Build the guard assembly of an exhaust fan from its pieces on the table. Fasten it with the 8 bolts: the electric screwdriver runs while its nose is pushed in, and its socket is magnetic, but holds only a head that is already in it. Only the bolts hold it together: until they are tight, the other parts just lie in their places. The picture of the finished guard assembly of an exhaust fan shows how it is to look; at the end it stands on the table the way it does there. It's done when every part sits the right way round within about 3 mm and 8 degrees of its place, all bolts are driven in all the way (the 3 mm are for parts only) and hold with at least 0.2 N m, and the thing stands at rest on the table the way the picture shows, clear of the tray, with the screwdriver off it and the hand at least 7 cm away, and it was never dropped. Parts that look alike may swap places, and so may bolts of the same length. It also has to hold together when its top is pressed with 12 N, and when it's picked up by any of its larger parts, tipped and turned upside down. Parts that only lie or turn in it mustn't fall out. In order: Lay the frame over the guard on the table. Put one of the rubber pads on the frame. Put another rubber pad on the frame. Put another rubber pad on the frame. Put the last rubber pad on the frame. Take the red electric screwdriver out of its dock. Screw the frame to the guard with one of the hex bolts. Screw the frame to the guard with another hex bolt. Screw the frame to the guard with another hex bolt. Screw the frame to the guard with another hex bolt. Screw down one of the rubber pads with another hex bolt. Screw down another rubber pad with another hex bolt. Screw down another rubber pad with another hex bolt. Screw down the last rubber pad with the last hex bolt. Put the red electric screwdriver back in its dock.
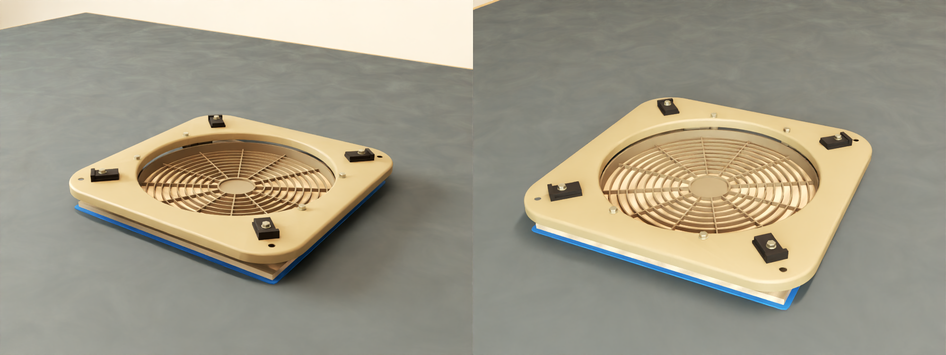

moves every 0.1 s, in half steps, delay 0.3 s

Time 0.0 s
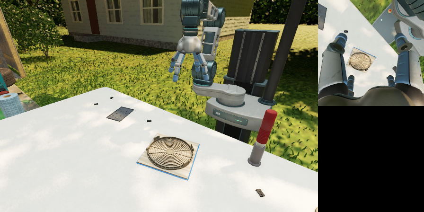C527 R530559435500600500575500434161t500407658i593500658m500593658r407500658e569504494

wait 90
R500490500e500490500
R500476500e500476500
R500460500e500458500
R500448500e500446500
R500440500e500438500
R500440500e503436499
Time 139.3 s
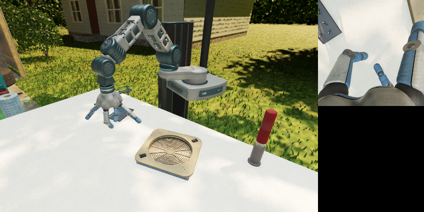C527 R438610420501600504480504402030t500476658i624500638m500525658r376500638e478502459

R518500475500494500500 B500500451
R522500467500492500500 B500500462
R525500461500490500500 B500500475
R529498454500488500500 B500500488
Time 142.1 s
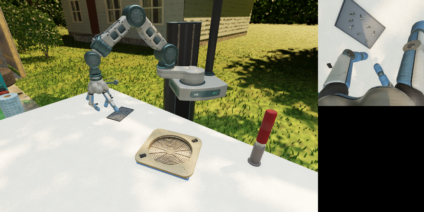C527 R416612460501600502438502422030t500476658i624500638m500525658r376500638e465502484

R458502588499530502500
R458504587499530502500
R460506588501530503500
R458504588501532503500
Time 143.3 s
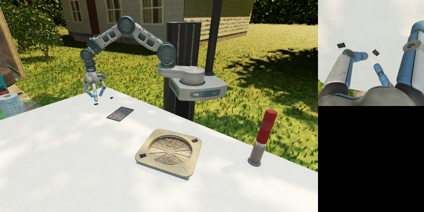C527 R393616507501600500405501468030t500476658i624500638m500525658r376500638e453513507

hold
hold
hold
hold
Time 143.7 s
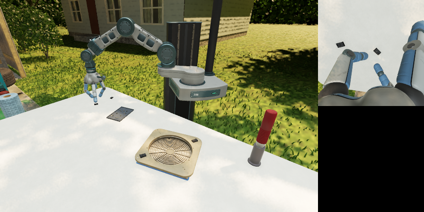C527 R392618508500600500405500469030t500476658i624500638m500525658r376500638e453514508

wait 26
R500502496
R499510486
R497522476
R497530471500498500500
R497532476e490522493
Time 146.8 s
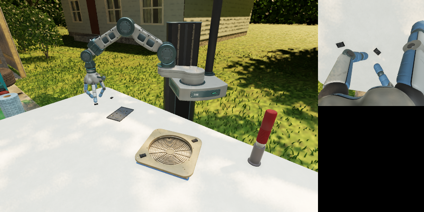C527 R392619507500600500405500469030t500476658i624500638m500525658r376500638e452514507

R499528486
R502522496
R501512498
R500504500
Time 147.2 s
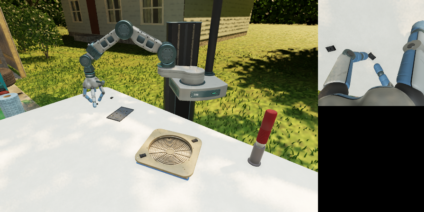C527 R391625502500600501405500469030t500476658i624500638m500525658r376500638e450518505

hold
hold
hold
hold
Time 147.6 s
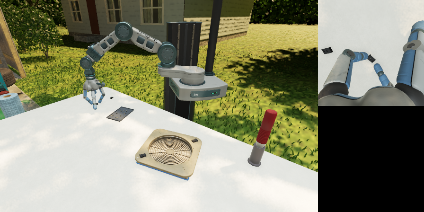C527 R391627502500600500405500469030t500476658i624500638m500525658r376500638e450519505

R500502500
R501504498
R501506498
R501508498
R500508500
R500508500
R500500500
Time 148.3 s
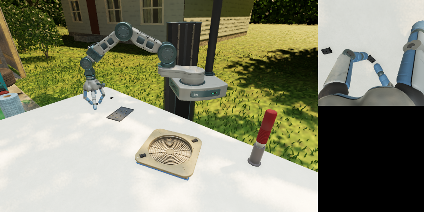C527 R391627502500600500405500469030t500476658i624500638m500525658r376500638e449520504

hold
hold
hold
hold
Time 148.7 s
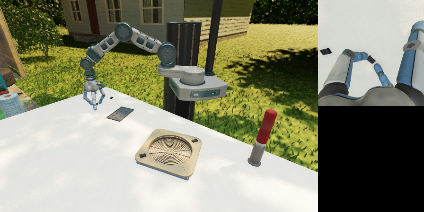C527 R391628502500600500405500469030t500476658i624500638m500525657r376500638e449520504

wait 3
R502498501
R502496501t500505500m500495500
hold
Rt500506500m500495500
Rt500506500m500495500
Rt500505500m500495500
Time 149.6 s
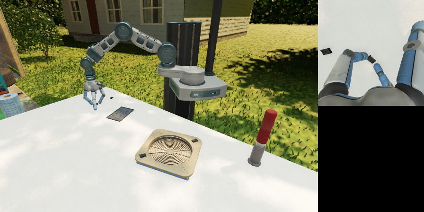C527 R392627502500600500405500469027t500478658i624500638m500523657r376500638e450520505

Rt500506500m500495500
Rt500501500m500495500
Rm500494499
R501500498m500494499
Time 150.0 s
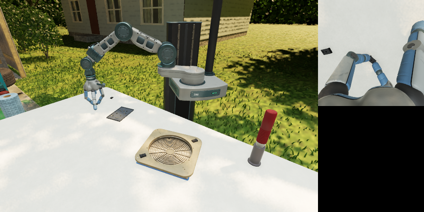C527 R392627502500600500405500469015t500484658i624500638m500518658r376500638e450520505

Rm500493499
hold
Rt500503498m500497498
R502502501t500508496i498500502m500491494r502500502
Rt500512494i495500505m500484490r505500504
Rt500511494i493500506m500483489r507500506
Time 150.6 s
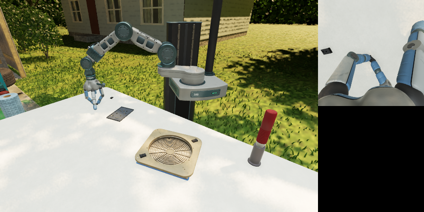C527 R391627501500600500405500469009t500484658i624500638m500512658r376500638e450519504

Ri493500506r507500505
Ri493500506r507500505
Ri493500505r507500505
Ri494500505r507500505
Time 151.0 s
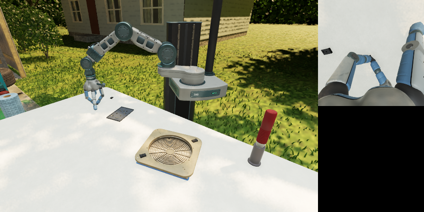C527 R392627502500600500405500469005t500488656i619500643m500512657r381500642e450519504

R500498500i495500503m500482490r506500504
R500492500i495500504r506500504
R500488500r506500504
R501486498i496500503r505500503
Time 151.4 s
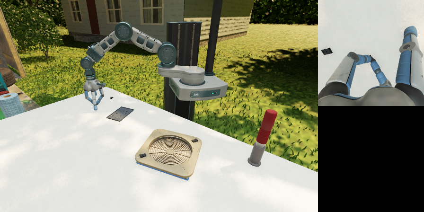C527 R392627502500600500405500469005t500488656i611500649m500512657r389500647e450519504

R501486498i499500500r506500503
R501486498i502500499r506500503
R500490500
R500494500r503500502
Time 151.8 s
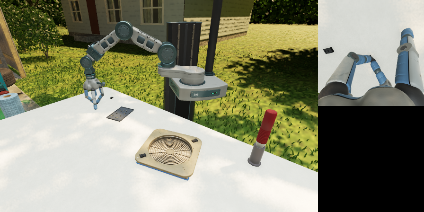C527 R392625502500600500405500469005t500488656i607500651m500512657r394500651e450518505

Rr503500502
Rr503500502
hold
hold
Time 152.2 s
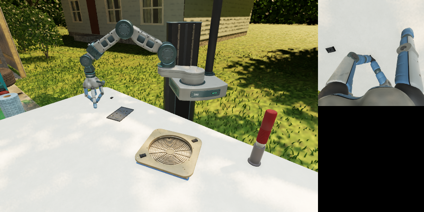C527 R392623501500600500405500469005t500488656i609500651m500512657r400500654e451517504

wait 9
R504496497500498500500
R512486490500492500500
R526476477500482500500
R545480458500468500500
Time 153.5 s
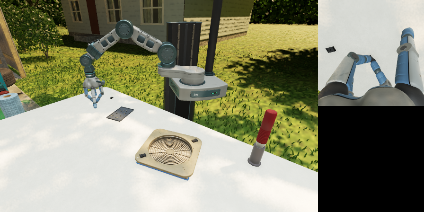C527 R392623501500600500405500469005t500488656i609500651m500512657r402500656e451517504

R562488442498456499500
R572496436499452497500
R575498436501450498500
R575498436500450500500
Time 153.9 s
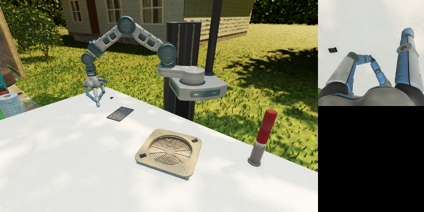C527 R397620497500600500410500457005t500488656i609500651m500512657r402500656e455511502

R573498439500450500500
R567500447499454497500
R555504452499462497500e526490482
R539512464501474498500
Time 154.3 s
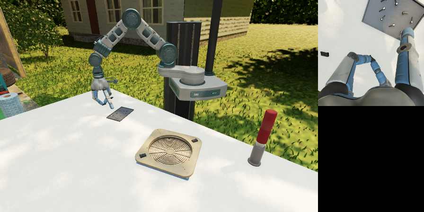C527 R414619482499600500434500425005t500488656i609500650m500512657r402500656e464502495

R525516479500484500500
R512512490
hold
hold
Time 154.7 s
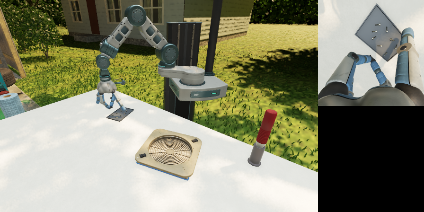C527 R424620473500600501455500411005t500488656i609500650m500512657r402500656e468501491

R500500500
hold
hold
hold
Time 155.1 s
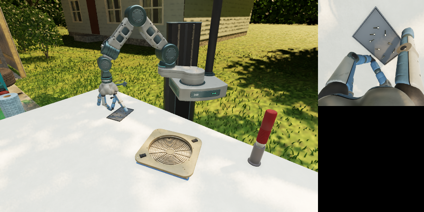C527 R425622473500600500456500410005t500488656i609500650m500512657r402500656e468501491

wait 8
R503506499
R504514500500498500500
R503518499
R500514500
R500508500
hold
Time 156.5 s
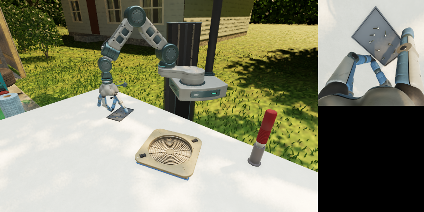C527 R426623473500600500457500410005t500488656i609500650m500512657r402500656e467502491

hold
hold
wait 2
Rt500509495i501500499m500483490r499500499
Rt500505498i506500496m500490494r490500495
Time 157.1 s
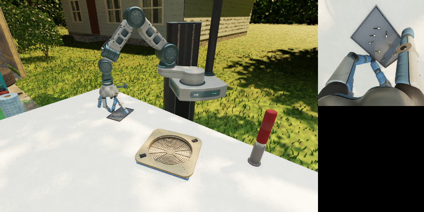C527 R426625473500600500457500410005t500488656i609500650m500512657r402500656e466503490

Rt500499500i510500493m500500498r485500491
Rt500496501i508500494m500505500r479500487
Rt500496501i506500495m500506501r483500488
Ri505500495r486500489
R500498500i506500495m500502501
R500496500i506500495
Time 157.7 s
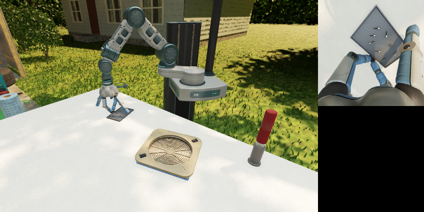C527 R426625473500600500457500410009t500486657i617500645m500513656r386500646e466503490

R500490500500514500500t500492500m500508500
R499486502500550500500
R499484502500578500500
R498490504500582500500
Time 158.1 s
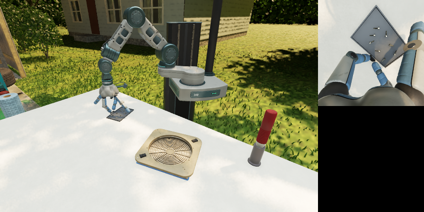C527 R426624473500600500454500411017t500482657i624500639m500518658r376500638e467502490

R499496502500574500500
R499500502500570500500
R498500499500570500500e497500501
R498500499500570500500
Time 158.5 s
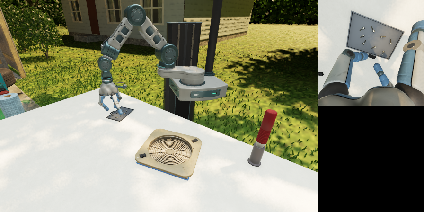C527 R425622473500600500414500449030t500476657i624500638m500524658r376500638e467500489

R496500503500568500500
R497502501500568500500
R498504499500568500500
R497508501500564500500
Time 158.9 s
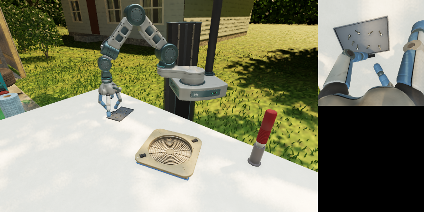C527 R425622473500600500400500497030t500476657i624500638m500524658r376500638e466500489

R499516502500550500500
R499522502500526500500
R502522501500508500500
hold
